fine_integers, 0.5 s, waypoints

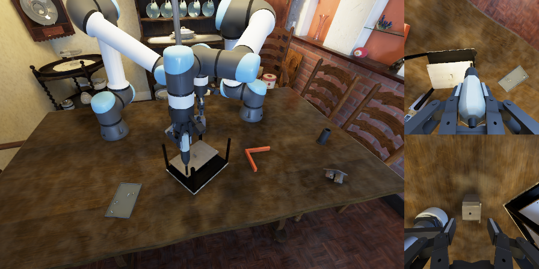R 151 67 914, 0 0 -100, 100 -6 0, 58. L 492 -56 1019, 1 -1 -100, 50 -87 2, 32. Camera 957 -89 1446, -74 15 -66, 20 98 0
15099,6676,91419,22826,21553,-67,5783,49157,-5629,101867,30198,8106,66,3234

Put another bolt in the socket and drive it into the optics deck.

15099,6678,91424,22826,21554,-67,5782,49105,-5542,101304,30198,8106,76,2255
